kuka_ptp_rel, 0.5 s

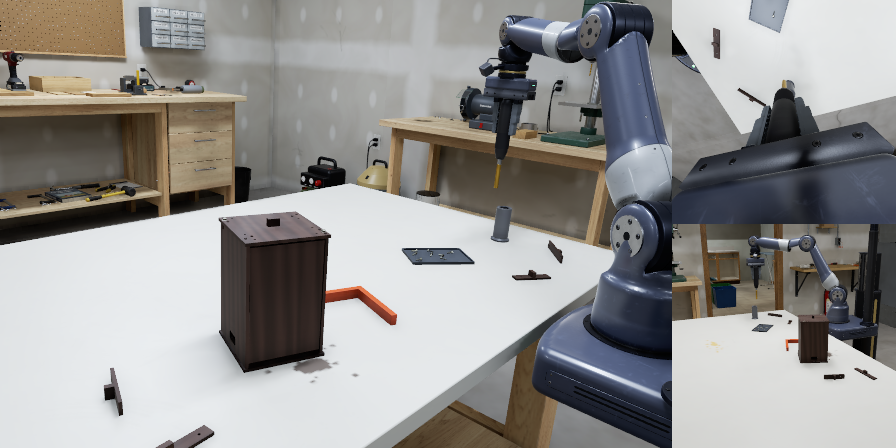R joints 35 38 45 0 97 -125, 499 -309 296, 0 0 -100, 100 0 0, 33. Torso joints 405. Base. Camera -128 952 436, 65 -70 -29, -72 -69 6

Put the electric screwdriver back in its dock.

PTP_REL {A1 5.21, A2 6.69, A3 -4.64, A4 0.18, A5 -1.67, A6 -4.85}
GRIP(0.3)
